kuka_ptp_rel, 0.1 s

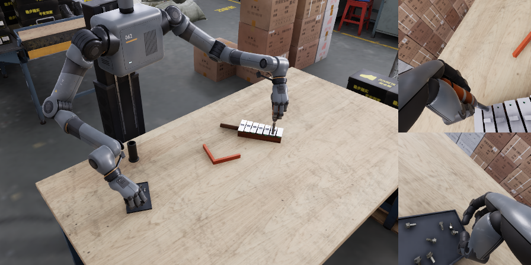R joints -14 38 -3 103 37 -42 1, 494 -406 23, 10 4 -99, 99 8 11, 3, tips 17 33 108, 25 60 109, 6 44 75, -13 40 67. L joints 32 40 -15 79 64 -71 -33, 659 298 153, 0 2 -100, -70 71 2, 22, tips 16 -27 123, 25 -65 124, 6 -65 124, -14 -43 56. Torso joints 703. Base. Camera 1245 -891 991, -53 60 -59, 75 66 -1

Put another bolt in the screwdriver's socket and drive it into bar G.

R: PTP_REL {A1 0.41, A2 -1.29, A3 0.45, A4 -0.44, A5 -0.81, A6 -1.21, A7 2.45}
R: GRIP(2.9)
L: GRIP(6.4)
